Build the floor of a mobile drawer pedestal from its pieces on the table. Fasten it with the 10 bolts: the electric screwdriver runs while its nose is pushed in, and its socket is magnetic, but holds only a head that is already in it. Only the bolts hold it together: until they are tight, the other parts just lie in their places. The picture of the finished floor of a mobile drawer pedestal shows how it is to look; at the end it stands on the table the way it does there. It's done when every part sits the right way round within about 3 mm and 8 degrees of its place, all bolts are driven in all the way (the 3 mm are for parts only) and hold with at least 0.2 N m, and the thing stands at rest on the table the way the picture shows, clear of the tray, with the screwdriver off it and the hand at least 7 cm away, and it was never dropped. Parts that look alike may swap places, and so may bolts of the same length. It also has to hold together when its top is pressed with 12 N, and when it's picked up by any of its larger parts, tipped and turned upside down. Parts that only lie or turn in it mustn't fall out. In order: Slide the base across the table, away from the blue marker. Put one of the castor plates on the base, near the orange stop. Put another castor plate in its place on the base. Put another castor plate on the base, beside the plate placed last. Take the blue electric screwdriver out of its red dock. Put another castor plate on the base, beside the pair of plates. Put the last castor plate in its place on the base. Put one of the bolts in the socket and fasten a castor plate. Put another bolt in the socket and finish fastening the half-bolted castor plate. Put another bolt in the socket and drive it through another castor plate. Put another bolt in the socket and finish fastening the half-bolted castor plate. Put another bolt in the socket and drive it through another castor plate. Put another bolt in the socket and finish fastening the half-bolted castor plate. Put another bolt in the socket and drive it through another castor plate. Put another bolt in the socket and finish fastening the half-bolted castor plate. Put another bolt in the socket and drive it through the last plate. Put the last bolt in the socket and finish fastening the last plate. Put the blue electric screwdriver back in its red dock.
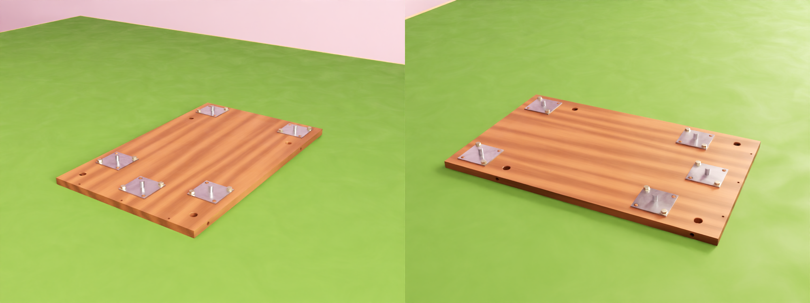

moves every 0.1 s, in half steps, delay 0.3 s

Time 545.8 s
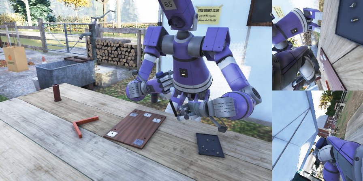C521 R543555439590457503499491400000t535565602i520538568m506537567r491534562e505602533 L546604436413547515478491403000t517459606i519447608m507455564r490458557e631587454

Ri500507490
Rt499503498
Rm500507491
hold
Lt501495497
L499498499t501494496i501504498m500500499r500499499
L494498497
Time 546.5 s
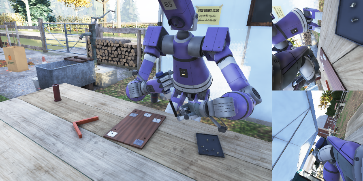C521 R543555439590457503499491400000t535565602i520538568m506537567r491534562e505602533 L546604436413546515478491403000t518459606i519447608m507455564r490458557e631587454

Ri501506490r498510492 L494496497t501493496i501505497
Rt499503498 L494494500i500505497
Rm499507491 L494492500
L494492500
Rr499510492 L493492501t500494497
